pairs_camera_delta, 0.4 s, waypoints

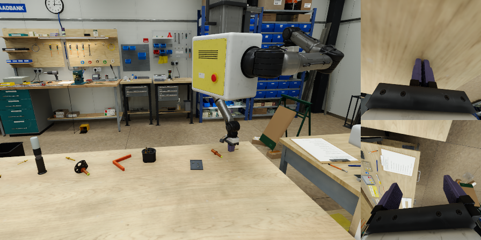R 645 -338 1267, 1 95 32, -45 -28 85, 94. L 363 211 1498, 1 95 32, -41 -29 87, 4. Base. Camera 689, -1 -95 -32

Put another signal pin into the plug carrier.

R: position x=+0 y=+0 z=+0 | L: position x=-8 y=-33 z=-15 rotation rx=-0.6 ry=+0.6 rz=+1.2 grip=-4 | base forward=+0 left=+0 turn_left=+0.0
